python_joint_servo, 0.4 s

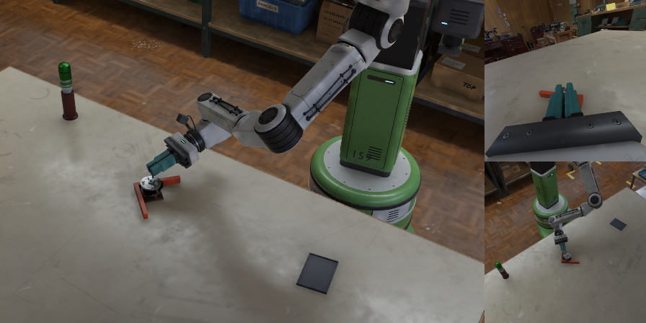R joints 20 63 115 99 16 -94 70, 635 -484 79, 83 -50 -24, -51 -86 1, 8. Torso joints 453. Base. Camera 1990 243 1349, -73 -26 -63, -36 93 5
arm.servo_j([0.351, 1.107, 2.013, 1.721, 0.274, -1.647, 1.219])
arm.gripper.move(0.008)
torso.move(0.453)
base.move(0.000, 0.000, 0.000)

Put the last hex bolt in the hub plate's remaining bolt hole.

arm.servo_j([0.357, 1.103, 2.011, 1.712, 0.272, -1.645, 1.220])
arm.gripper.move(0.000)
